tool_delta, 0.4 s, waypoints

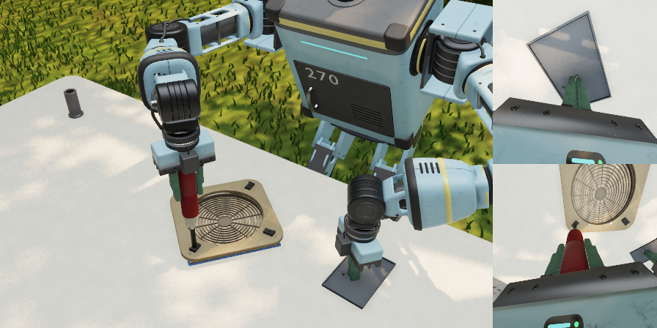R -132 642 757, -1 100 0, 91 1 41, 36. L 209 822 692, 0 100 -1, 24 -1 -97, 2. Base. Camera 837, -1 61 80, 100 2 0

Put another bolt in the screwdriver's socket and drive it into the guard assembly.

R500502488500500500490 L499499489501504492498
